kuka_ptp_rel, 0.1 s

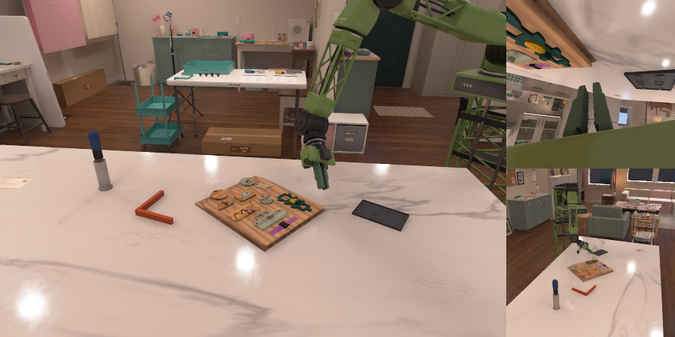R joints 14 70 91 87 50 -4, 976 -44 64, 35 70 -62, -92 13 -38, 10. Torso joints 816. Base. Camera 1653 574 593, -49 -74 -45, -83 55 0

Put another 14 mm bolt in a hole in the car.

PTP_REL {A1 -0.23, A2 -0.13, A3 3.70, A4 6.42, A5 2.02, A6 -0.06}
